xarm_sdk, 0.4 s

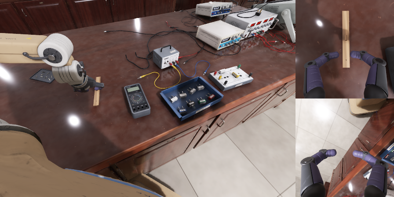R 414 -366 237, 0 0 -100, 17 99 0, 39, tips 0 -28 130, 0 27 131. L 361 487 60, 39 31 -87, 64 -77 1, 26, tips 0 21 130, 0 -21 130. Base. Head 28 50. Camera 96 37 530, 56 30 -77, 47 -88 0
right.set_servo_cartesian([414.1, -366.2, 236.7, 179.9, 0.0, 170.4])
right.set_gripper_position(260)
right.move_thumb(0.0, -28.0, 130.2)
right.move_index(0.0, 27.2, 130.7)
left.set_servo_cartesian([361.3, 487.4, 60.2, 179.3, -30.0, 40.4])
left.set_gripper_position(176)
left.move_thumb(0.0, 21.4, 130.2)
left.move_index(0.0, -21.4, 130.3)
base.move(0.0, 0.0, 0.0)
head.move(28.0, 50.1)

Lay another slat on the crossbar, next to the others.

right.set_gripper_position(261)
right.move_thumb(0.0, -28.2, 130.2)
right.move_index(0.0, 27.2, 130.6)
left.set_servo_cartesian([366.6, 491.2, 60.2, 174.5, -29.6, 61.4])
left.set_gripper_position(203)
left.move_thumb(0.0, 23.4, 130.2)
left.move_index(0.0, -23.4, 130.3)
